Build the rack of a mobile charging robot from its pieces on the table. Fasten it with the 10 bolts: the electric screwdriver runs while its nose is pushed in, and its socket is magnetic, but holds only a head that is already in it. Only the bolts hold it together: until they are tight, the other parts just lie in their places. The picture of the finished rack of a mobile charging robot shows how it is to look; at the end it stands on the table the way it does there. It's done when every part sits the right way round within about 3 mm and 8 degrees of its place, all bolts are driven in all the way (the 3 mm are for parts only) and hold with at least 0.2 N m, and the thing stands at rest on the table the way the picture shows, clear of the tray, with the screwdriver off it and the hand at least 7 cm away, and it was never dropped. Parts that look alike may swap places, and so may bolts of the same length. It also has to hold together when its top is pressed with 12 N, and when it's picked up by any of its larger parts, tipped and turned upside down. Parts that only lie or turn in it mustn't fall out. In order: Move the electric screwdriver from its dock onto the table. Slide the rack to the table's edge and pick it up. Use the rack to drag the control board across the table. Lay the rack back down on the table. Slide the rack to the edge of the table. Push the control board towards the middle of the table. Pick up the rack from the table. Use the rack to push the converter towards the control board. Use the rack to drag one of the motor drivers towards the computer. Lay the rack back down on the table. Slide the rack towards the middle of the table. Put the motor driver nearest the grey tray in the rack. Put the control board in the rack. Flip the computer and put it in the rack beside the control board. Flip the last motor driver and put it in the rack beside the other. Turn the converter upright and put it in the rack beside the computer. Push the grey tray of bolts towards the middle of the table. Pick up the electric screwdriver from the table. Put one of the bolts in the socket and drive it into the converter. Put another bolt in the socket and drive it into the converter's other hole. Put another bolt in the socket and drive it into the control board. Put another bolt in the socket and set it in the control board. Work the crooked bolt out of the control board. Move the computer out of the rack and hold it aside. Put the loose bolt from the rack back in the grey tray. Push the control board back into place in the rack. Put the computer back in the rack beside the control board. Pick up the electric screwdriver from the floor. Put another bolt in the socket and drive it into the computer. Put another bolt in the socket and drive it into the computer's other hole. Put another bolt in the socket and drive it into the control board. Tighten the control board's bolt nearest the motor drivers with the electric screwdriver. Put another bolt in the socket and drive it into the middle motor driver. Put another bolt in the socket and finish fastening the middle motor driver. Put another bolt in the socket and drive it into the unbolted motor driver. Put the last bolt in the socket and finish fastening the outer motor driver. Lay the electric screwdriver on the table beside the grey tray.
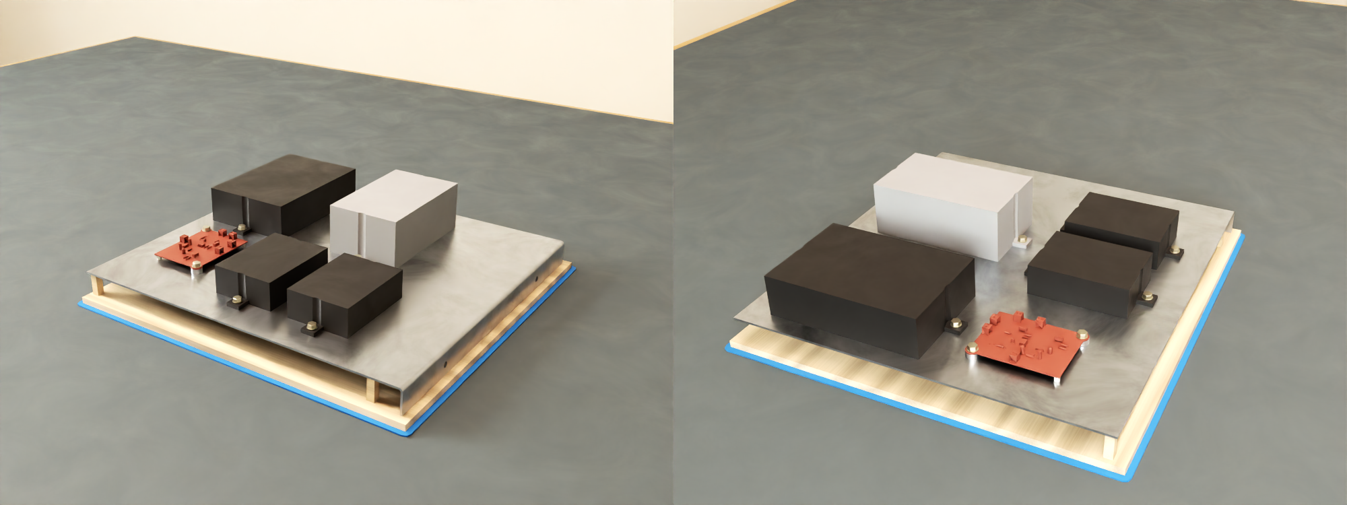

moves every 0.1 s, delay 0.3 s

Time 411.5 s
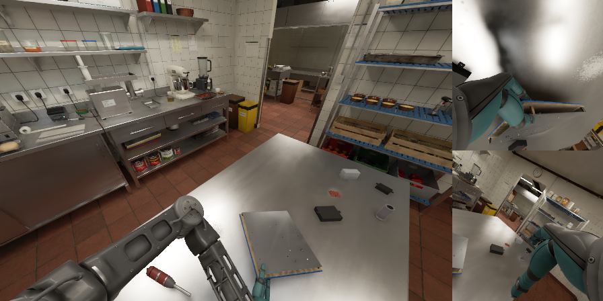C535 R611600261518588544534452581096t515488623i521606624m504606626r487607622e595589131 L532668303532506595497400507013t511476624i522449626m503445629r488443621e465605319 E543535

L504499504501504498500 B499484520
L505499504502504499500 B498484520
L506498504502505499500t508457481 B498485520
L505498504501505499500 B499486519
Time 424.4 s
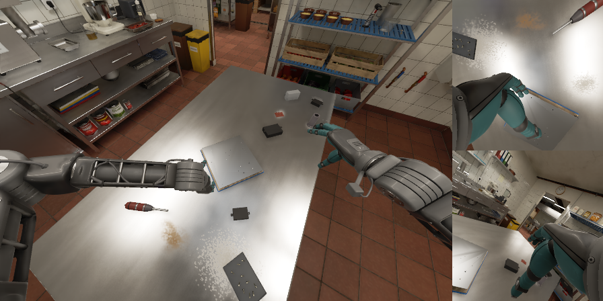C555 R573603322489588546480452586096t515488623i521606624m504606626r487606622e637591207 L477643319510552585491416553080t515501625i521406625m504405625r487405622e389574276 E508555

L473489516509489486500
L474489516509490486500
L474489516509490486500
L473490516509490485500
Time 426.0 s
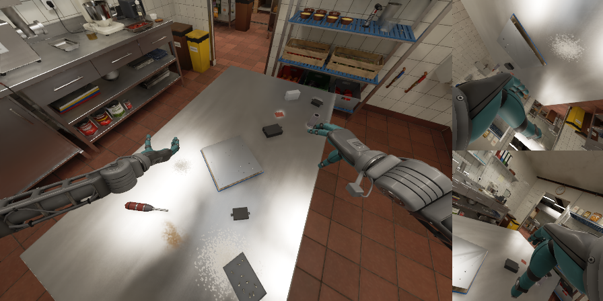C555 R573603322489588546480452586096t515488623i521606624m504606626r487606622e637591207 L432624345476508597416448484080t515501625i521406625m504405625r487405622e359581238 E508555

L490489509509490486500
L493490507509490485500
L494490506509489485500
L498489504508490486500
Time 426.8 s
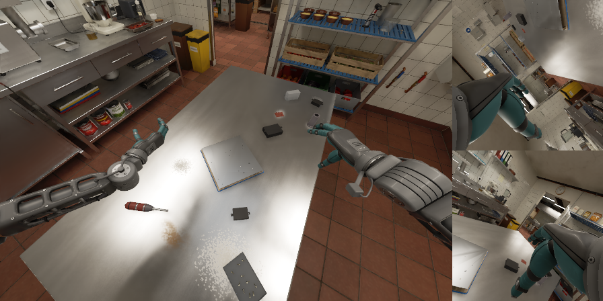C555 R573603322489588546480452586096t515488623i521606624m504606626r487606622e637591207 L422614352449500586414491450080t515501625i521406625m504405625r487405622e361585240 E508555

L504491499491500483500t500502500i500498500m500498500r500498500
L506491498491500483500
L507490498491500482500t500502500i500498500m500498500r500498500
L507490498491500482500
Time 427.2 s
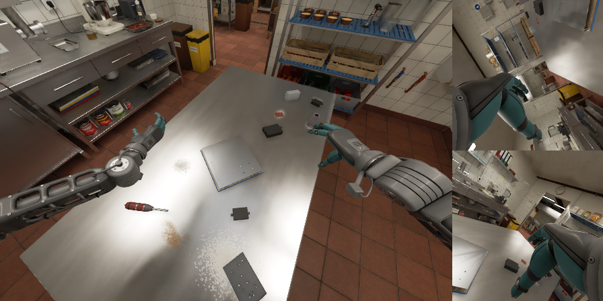C555 R573603322489588546480452586096t515488623i521606624m504606626r487606622e637591207 L422611352447517583417508445084t515503625i521404625m504404625r487403622e361584241 E508555

L508490497491500483500t500502500i500498500m500498500r500498500
L510491496491500483500
L511491495491500483500t501502500i500498500m500498500r500497500
L512492495490500482500e499493500
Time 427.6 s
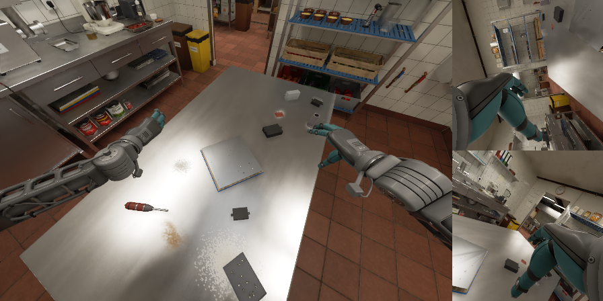C555 R573603322489588546480452586096t515488623i521606624m504606626r487606622e637591207 L425608352454540579421522443088t514505625i521401625m504402625r487401622e360582240 E508555

Re500503501 L513492495490501482500t500502500i500498500m500498500
L514492495491500482500m500498500e500495502
L516493493491500483500t500501500m500498500r500498500
L518491492491500483500t500501500m500498500
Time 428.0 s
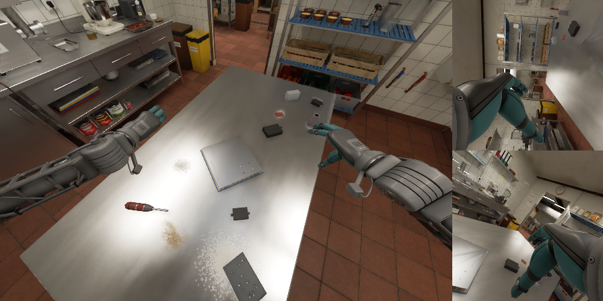C555 R573603322489588546480452586096t515488623i521606624m504606626r487606622e637591207 L430605349466560573428533439093t515507624i521399625m504400625r487399622e360580240 E508555

L518494492491500483500t500502499i500499499m500498500r501498500
L518493492491500482500i500499500
L518493492491500482500t500502499i500498499m500498500r500498500
L518493492491500483500
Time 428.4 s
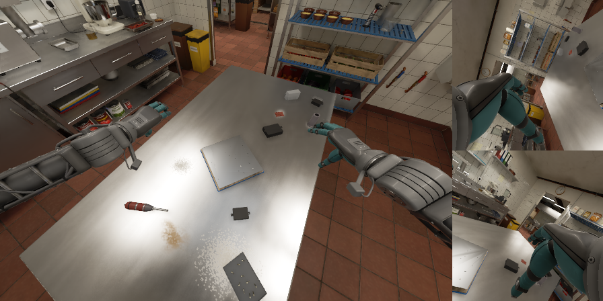C555 R573603322489588546480452586096t515488623i521606624m504606626r487606622e637591208 L438602346484575564437542435096t515509624i521397625m504397625r487397622e361578241 E508555

L518493492491500483500t500502500i500498500m500498500r500498500
L516494493492500484500
L514495494493500486500
L510497496495500490500
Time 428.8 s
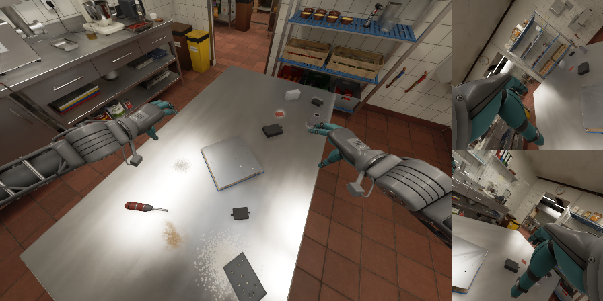C555 R573603322489588546480452586096t515488623i521606624m504606626r487606622e637591208 L446600343504584554449548429096t515511623i522396625m504395625r487394622e361577242 E508555

L506498498497501494500
L503499499
hold
hold
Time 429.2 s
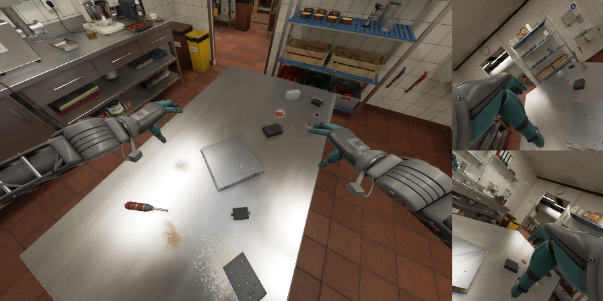C555 R573603322489588546480452586096t515488623i521606624m504606626r487606622e637591208 L452598340520587546458550424096t515512623i522394624m504394625r488393622e361578243 E508555

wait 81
B501503503
B505514513
B512529527
B518542538
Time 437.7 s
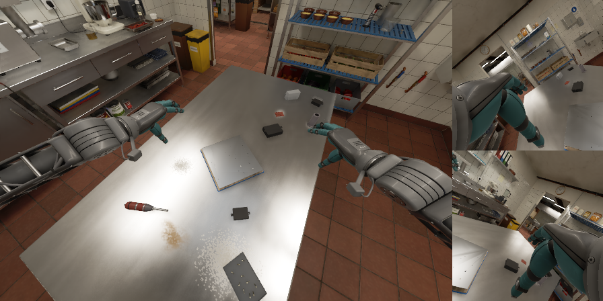C555 R573603322489588546480452586096t515488623i521606624m504606626r487606622e637591208 L453597340523587545459550424096t515512623i522394624m504394625r488393622e361578243 E508555

B520546542
B519542538
B515529528
B508513513
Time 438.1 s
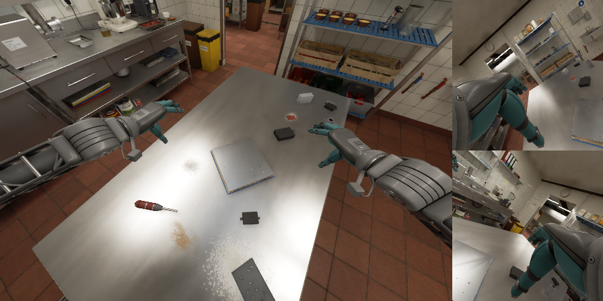C555 R571599329489588546480452586096t515488623i521606624m504606626r487606622e635587214 L451594347523586545459550424096t515512623i522394624m504394625r488393622e359574251 E508555

hold
hold
hold
hold
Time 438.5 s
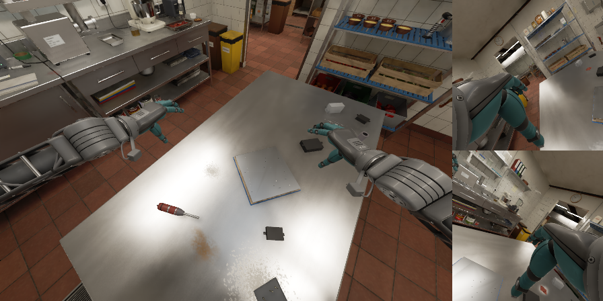C555 R574596324489588547480452586096t515488623i521606624m504606626r487607622e640584209 L455590342523586545459550424096t515512623i522394624m504394625r488393622e364570245 E508555

hold
hold
hold
hold
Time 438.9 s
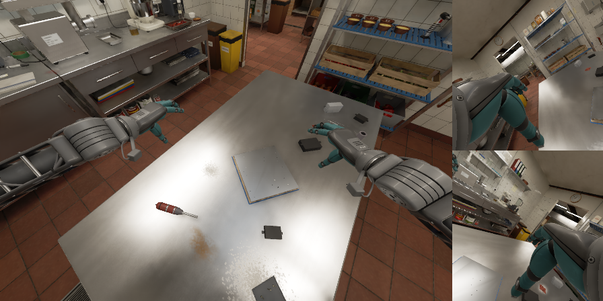C555 R573599323489588547481452586096t515488623i521606624m504606626r487607622e636587208 L453593342523587544458550424096t515512623i522394624m504394625r488393622e361574247 E508555

hold
hold
hold
hold
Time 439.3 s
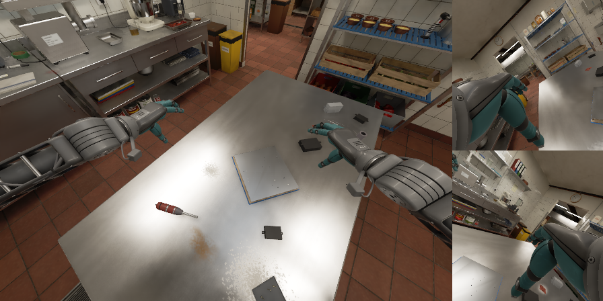C555 R573599323489588547481452586096t515488623i521606624m504606626r487606622e636587208 L454593342523587544458550424096t515512623i522394624m504394625r488393622e361574247 E508555

E499500
E487501
E462502
E433503
E414504
E417504
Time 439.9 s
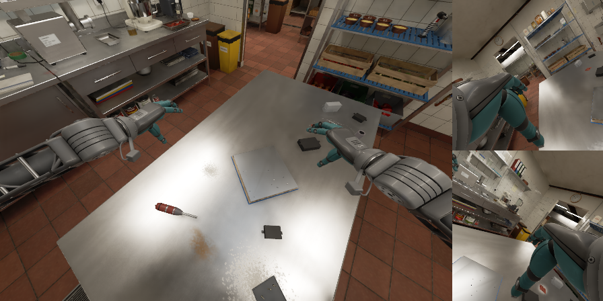C555 R572599324489588546480452586096t515488623i521606624m504606626r487606622e636587209 L453593342523587545458550424096t515512623i522394624m504394625r488393622e361574245 E506555

E441503
hold
hold
hold
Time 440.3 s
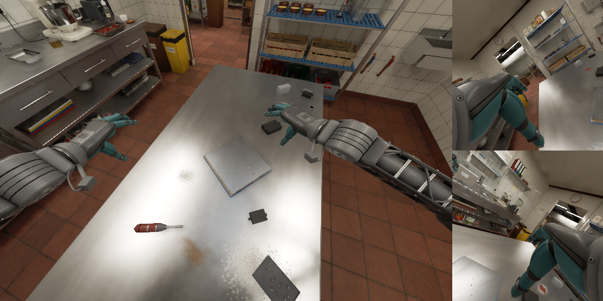C556 R542596342476588541456452576096t515488623i521606624m504606626r487606622e638584252 L423591324509587549483550415096t515512623i522394624m504394625r488393622e363571205 E488556

hold
hold
hold
hold
hold
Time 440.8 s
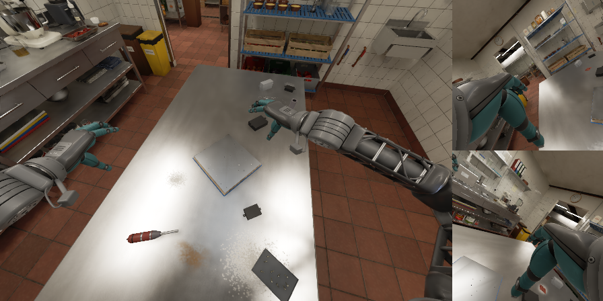C556 R528601343471588538447452570096t515488623i521606624m504606626r487606622e633589264 L412596311503587550493550414096t515512623i522394624m504394625r488393622e366576186 E484556

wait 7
R498501500
R492506502498500498500
R484512504496500497500
R474519506493499495500
R466525507492499493500
R461529508491499492500
R459530508490499492500
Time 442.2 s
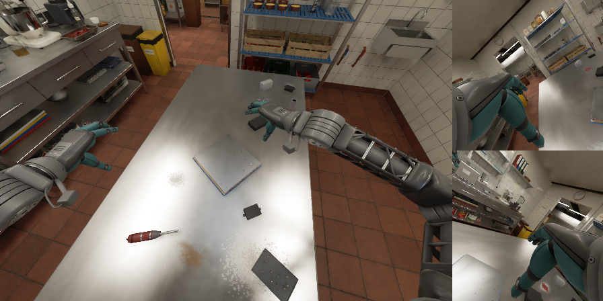C556 R524605344473590535446456572096t515488623i521606624m504606626r487607622e630593268 L412596311503587550493550414096t515512623i522394624m504394625r488393622e366576186 E484556

R459530508490499492500
R459530509490499492500
R459530509490499492500
R459529509490499492500
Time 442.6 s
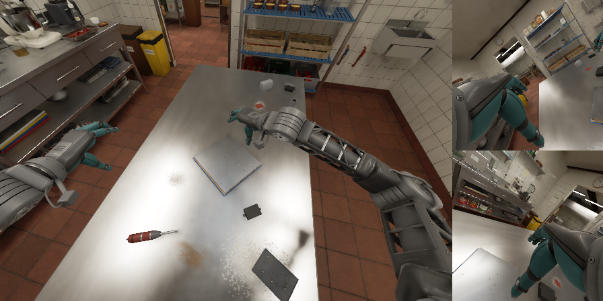C556 R508617347483596521441473576096t515488623i521606624m504606626r487607622e613602280 L412596311503587550493550414096t515512623i522394624m504394625r488393622e366576186 E484556

R459530509490499491500
R459530509490499491500
R459531508490499492500
R459531508491499492500
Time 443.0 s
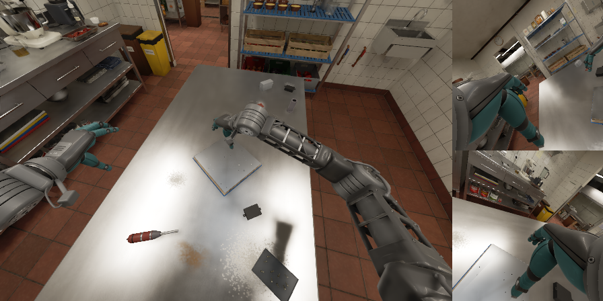C556 R492630350495600506437492578096t515488623i521606624m504606626r487607622e592607290 L412596311503587550493550414096t515512623i522394624m504394625r488393622e366576186 E484556

R460532508491499492500
R462533508491499493500
R469535507492500494500
R478537505495500496500
